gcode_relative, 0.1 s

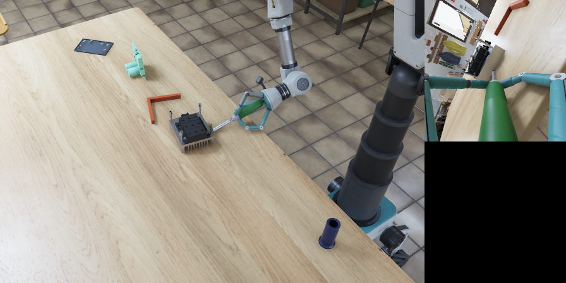R 393 -374 26, 94 -15 -32, -31 7 -95, 20, tips 0 -18 165, 14 7 165, -14 8 165. Base. Camera 1102 575 1141, -38 -58 -72, -84 54 1

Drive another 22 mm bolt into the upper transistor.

G91 G1 X-1.5 Y0.2 Z1.4 A0.0 B0.0 C0.0 S5.6
